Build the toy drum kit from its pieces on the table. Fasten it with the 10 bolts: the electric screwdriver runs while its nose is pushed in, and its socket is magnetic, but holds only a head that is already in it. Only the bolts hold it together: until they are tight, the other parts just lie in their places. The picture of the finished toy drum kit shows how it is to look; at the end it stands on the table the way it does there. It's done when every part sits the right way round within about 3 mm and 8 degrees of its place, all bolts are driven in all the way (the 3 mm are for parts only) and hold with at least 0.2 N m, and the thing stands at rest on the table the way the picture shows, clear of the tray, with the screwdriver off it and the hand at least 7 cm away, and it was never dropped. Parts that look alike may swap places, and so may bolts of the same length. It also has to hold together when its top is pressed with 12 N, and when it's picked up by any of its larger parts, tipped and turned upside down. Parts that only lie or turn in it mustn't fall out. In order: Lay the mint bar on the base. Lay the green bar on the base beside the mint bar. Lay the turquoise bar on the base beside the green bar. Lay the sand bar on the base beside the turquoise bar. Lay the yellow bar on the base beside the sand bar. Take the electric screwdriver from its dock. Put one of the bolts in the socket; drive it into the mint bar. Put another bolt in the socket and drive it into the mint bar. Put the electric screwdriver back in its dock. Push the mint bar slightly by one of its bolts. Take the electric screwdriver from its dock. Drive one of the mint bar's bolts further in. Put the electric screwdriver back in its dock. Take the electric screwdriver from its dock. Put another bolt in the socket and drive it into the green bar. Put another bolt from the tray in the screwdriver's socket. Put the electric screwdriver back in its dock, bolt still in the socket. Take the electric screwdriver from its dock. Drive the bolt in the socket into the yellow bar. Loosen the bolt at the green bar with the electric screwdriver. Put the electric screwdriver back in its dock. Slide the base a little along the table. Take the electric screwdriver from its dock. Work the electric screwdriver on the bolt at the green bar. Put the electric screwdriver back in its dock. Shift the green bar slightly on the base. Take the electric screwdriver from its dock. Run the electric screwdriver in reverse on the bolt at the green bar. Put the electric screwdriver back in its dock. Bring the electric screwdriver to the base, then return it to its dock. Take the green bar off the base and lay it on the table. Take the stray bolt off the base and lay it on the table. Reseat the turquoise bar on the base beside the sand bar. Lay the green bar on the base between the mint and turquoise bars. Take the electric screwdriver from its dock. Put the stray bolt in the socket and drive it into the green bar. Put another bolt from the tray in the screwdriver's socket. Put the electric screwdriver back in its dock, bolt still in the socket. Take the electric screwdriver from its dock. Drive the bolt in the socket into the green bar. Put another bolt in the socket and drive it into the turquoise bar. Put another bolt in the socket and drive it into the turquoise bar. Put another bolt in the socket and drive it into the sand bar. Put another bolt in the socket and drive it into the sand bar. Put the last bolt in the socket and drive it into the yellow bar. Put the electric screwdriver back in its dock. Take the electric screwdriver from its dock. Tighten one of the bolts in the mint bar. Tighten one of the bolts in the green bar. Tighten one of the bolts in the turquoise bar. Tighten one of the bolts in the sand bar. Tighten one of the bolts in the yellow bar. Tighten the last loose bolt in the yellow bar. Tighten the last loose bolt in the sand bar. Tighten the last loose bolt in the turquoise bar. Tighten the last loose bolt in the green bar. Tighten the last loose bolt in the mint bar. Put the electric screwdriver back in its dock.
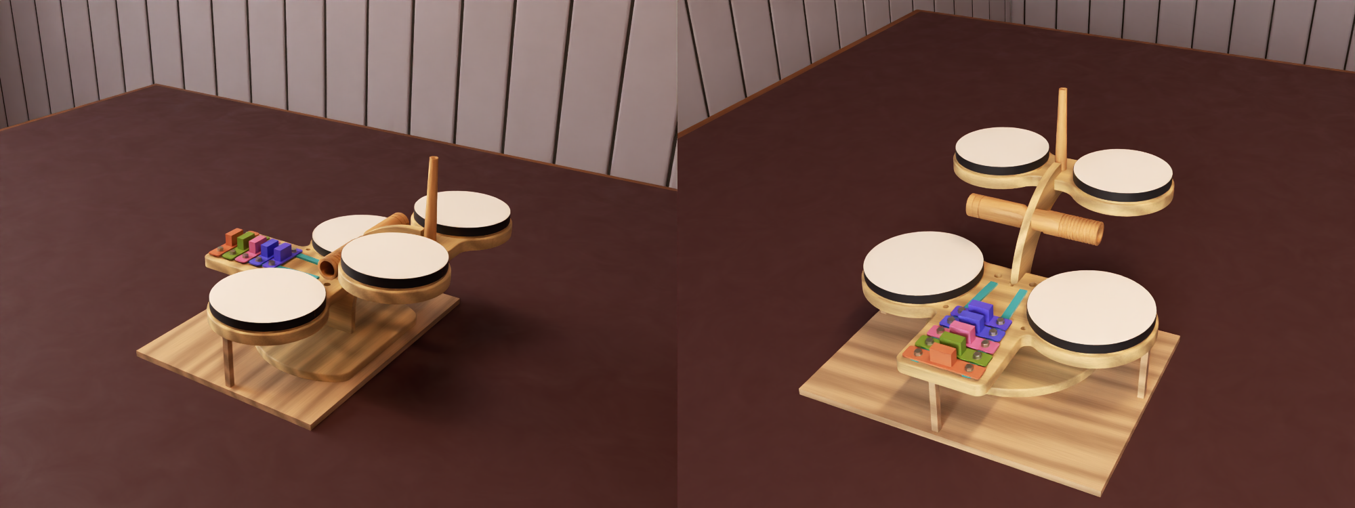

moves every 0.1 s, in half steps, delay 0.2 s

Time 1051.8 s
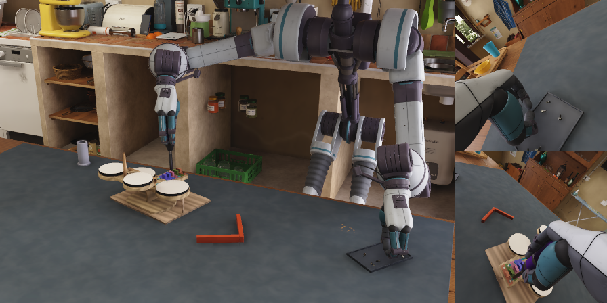C521 R452647658502600500489500401025t522535653i533579654m510582654e448614796 L605689550497600497496503600000t524455633i527428635m508446593e657689665

hold
Rt501526491
hold
hold
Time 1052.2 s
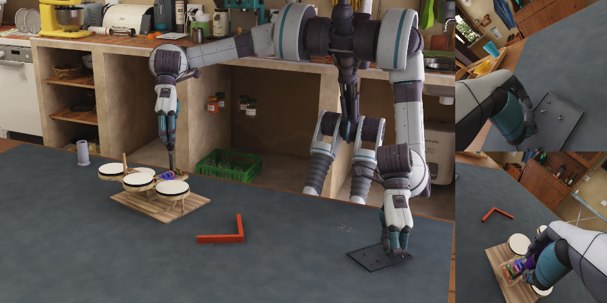C521 R452647658502600500489500401025t522535653i533579654m510582654e448614796 L605689550497600497496503600000t524455633i527428635m508446593e657689665

hold
hold
hold
hold
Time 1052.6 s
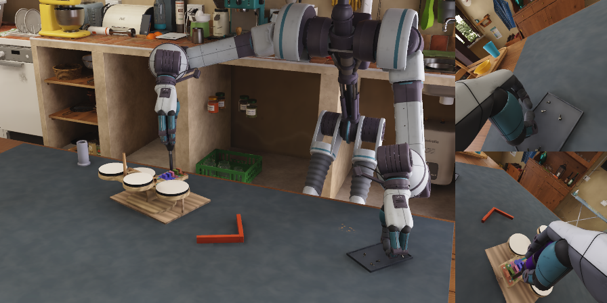C521 R452647658502600500489500401025t522535653i533579654m510582654e448614796 L605689550497600497496503600000t524455633i527428635m508446593e657689665

hold
hold
Rt501527491
hold
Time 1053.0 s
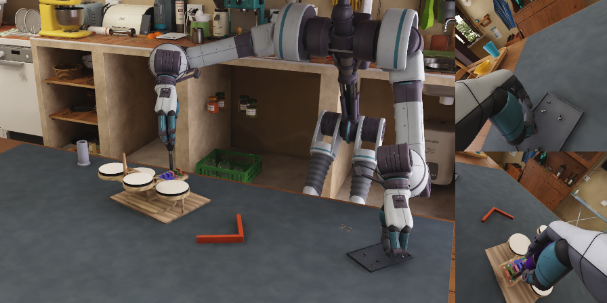C521 R452647659502600500489500401025t522535653i533579654m510582654e448614796 L605689550497600497496503600000t524455633i527428635m508446593e657689665

hold
hold
hold
hold
Rt501526491
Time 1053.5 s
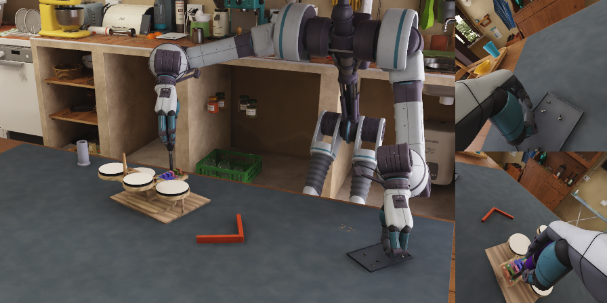C521 R452647659502600500489500401025t523535653i533579654m510582654e448614796 L605689550497600497496503600000t524455633i527428635m508446593e657689665

hold
hold
hold
Rt501527491
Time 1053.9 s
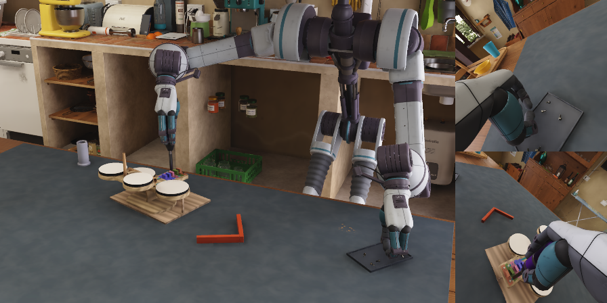C521 R452647658502600500489500401025t523535653i533579654m510582654e448614796 L605689550497600497496503600000t524455633i527428635m508446593e657689665

hold
hold
hold
hold
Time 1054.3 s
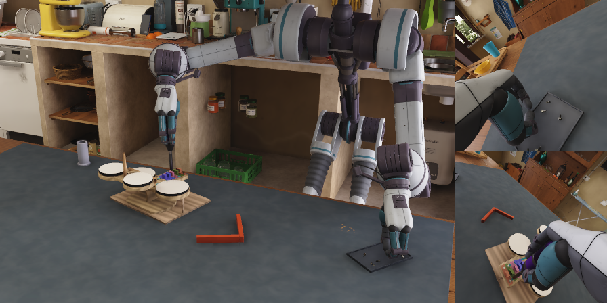C521 R452647659502600500489500401025t523536653i533579654m510582654e448614796 L605689550497600497496503600000t524455633i527428635m508446593e657689665

hold
hold
hold
hold
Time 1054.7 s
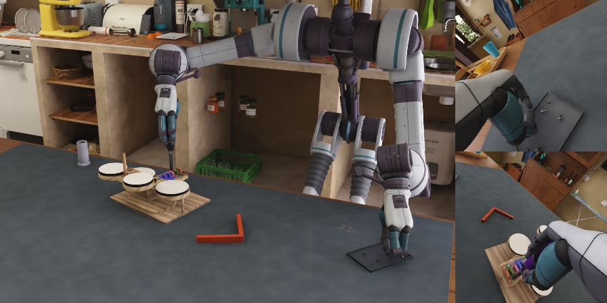C521 R452647658502600500489500401025t523536653i533579654m510582654e448614796 L605689550497600497496503600000t524455633i527428635m508446593e657689665

hold
hold
Ri499492498m498483493
Rt503527491
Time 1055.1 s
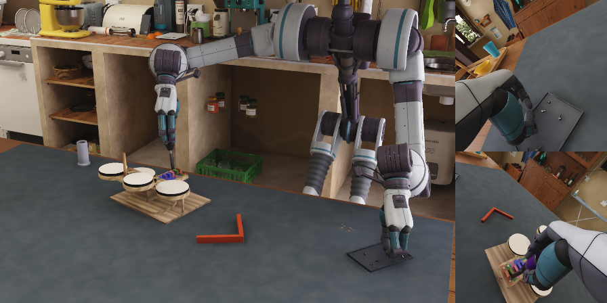C521 R452647658502600500489500401025t521536653i533578654m510583654e448614796 L605689550497600497496503600000t524455633i527428635m508446593e657689665

Rm499482493
hold
hold
Rm498483493
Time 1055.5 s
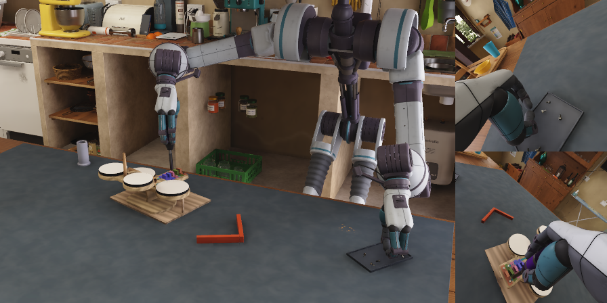C521 R452647658502600500489500401025t522536653i533579654m510583654e448614796 L605689550497600497496503600000t524455633i527428635m508446593e657689665

Rt502526492
hold
hold
hold
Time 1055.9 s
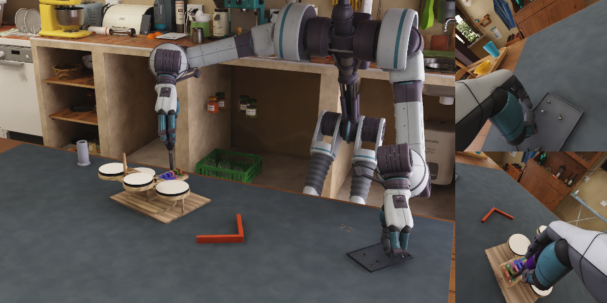C521 R452647658502600500489500401024t523536653i533579654m509583654e448614796 L605689550497600497496503600000t524455633i527428635m508446593e657689665

hold
hold
Rt501525492
hold
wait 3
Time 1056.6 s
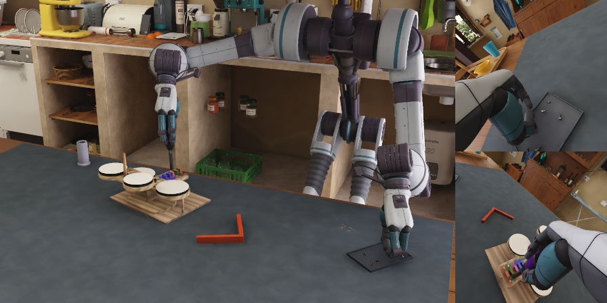C521 R452647658502600500489500401024t523536653i533579654m509583654e448614796 L605689550497600497496503600000t524455633i527428635m508446593e657689665

hold
hold
hold
hold
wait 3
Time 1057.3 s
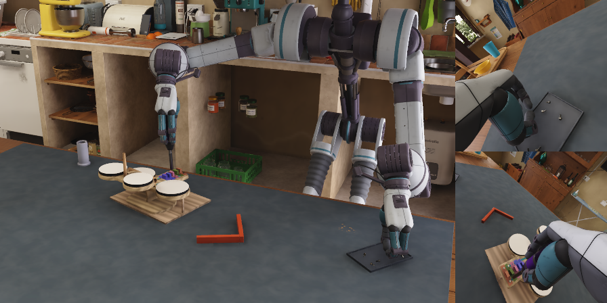C521 R452647659502600500489500401024t523536653i533579654m509583654e448614796 L605689550497600497496503600000t524455633i527428635m508446593e657689665

hold
hold
Rt500525492
hold
hold
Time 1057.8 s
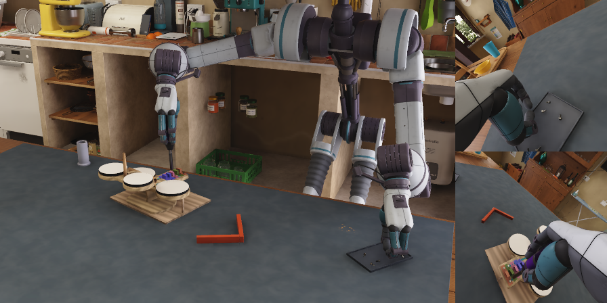C521 R452647658502600500489500401024t523536653i533579654m509583654e448614796 L605689550497600497496503600000t524455633i527428635m508446593e657689665

hold
hold
hold
hold
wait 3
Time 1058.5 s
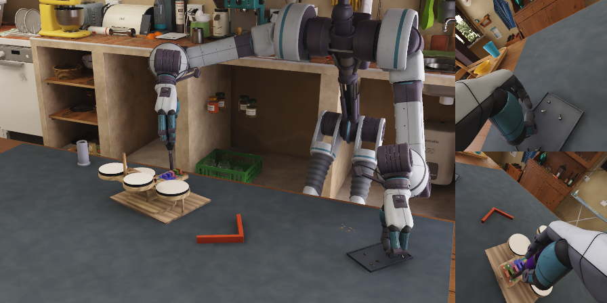C521 R452647658502600500489500401024t523536653i533579654m509583654e448614796 L605689550497600497496503600000t524455633i527428635m508446593e657689665

Ri498492498
hold
hold
hold
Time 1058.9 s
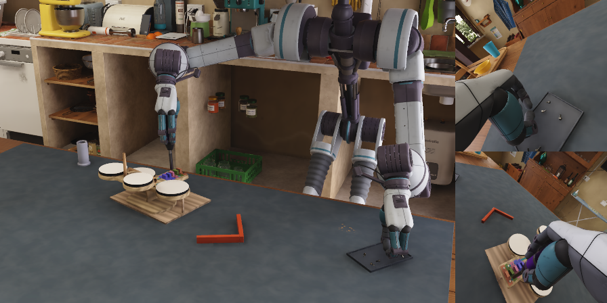C521 R452647658502600500489500401025t522536653i533579654m508583654e448614796 L605689550497600497496503600000t524455633i527428635m508446593e657689665

hold
hold
hold
hold
R500502500500498500500
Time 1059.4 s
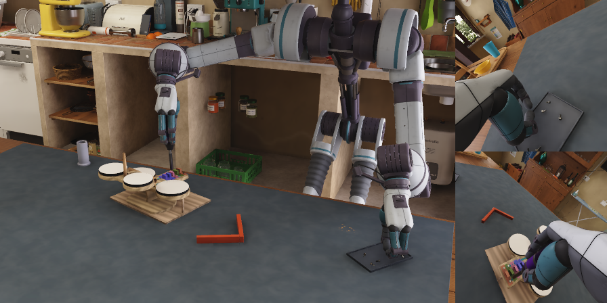C521 R452647658502600500489500401025t523536653i533579654m508583654e448614796 L605689550497600497496503600000t524455633i527428635m508446593e657689665

R500504500500496500500
R500504500500494500500
R500504500500492500500
R500504500500490500500
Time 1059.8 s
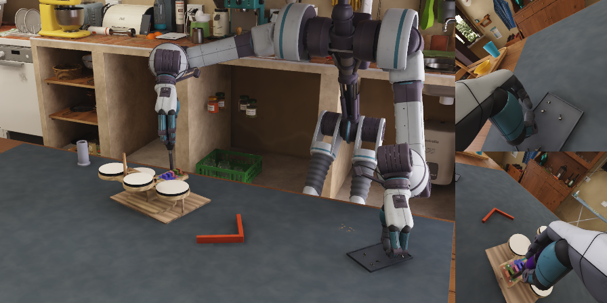C521 R452647658502600500491500400025t522536653i533579654m508583654e448614796 L605689550497600497496503600000t524455633i527428635m508446593e657689665

hold
R500502500500504500500
R500500500500512500500
R501500502500506500500t500525492
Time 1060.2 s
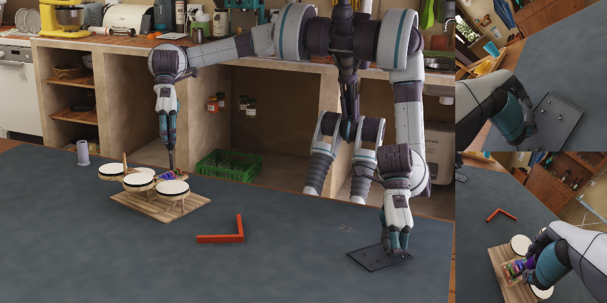C521 R452647659502600500496500400025t522536653i533579654m508583654e448614796 L605689550497600497496503600000t524455633i527428635m508446593e657689665

R501500502500494500500
R498500501500498500500
R498498501500508500500
R500498500500504500500
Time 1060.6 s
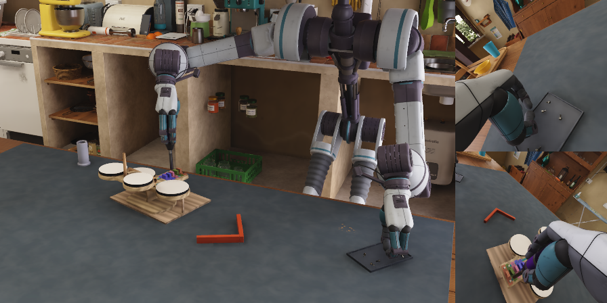C521 R453647659502600500494500400025t522536653i533579654m508583654e448613797 L605689550497600497496503600000t524455633i527428635m508446593e657689665

R500496500500494500500
R500494500500496500500
R499494498500502500500t500524492
R500494500500504500500
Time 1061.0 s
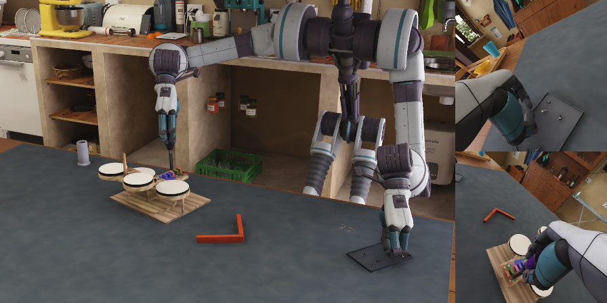C521 R452646659502600500493500400025t522536653i533579654m508583654e448613797 L605689550497600497496503600000t524455633i527428635m508446593e657689665

hold
hold
hold
hold
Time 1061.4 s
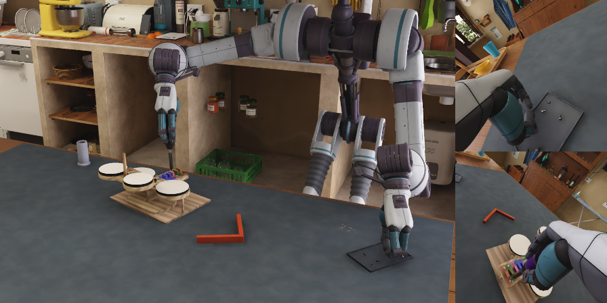C521 R452646659502600500491500400025t522536653i533579654m508583654e448613797 L605689550497600497496503600000t524455633i527428635m508446593e657689665

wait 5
R500496500501502502500
R502492499
R502486499500502500500
R500480500
R500474500
